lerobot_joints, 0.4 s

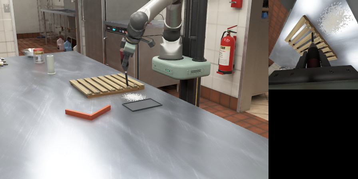R joints -60 49 -33 71 -2 81 69, 524 312 162, 4 -50 -87, 57 72 -39, 35. Torso joints 447. Base. Camera 1147 1540 455, -46 -84 -30, -88 48 0
{"j1.pos": -59.8, "j2.pos": 49.0, "j3.pos": -32.6, "j4.pos": 70.9, "j5.pos": -2.2, "j6.pos": 80.6, "j7.pos": 68.8, "grip.pos": 32, "t1.pos": 446.9, "forward.pos": 0.0, "left.pos": 0.0, "turn_left.pos": 0.0}

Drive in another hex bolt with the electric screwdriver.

{"j1.pos": -58.5, "j2.pos": 51.7, "j3.pos": -32.3, "j4.pos": 65.0, "j5.pos": -2.6, "j6.pos": 86.1, "j7.pos": 67.6, "grip.pos": 23, "t1.pos": 447.2, "forward.pos": 0.0, "left.pos": 0.1, "turn_left.pos": 0.0}
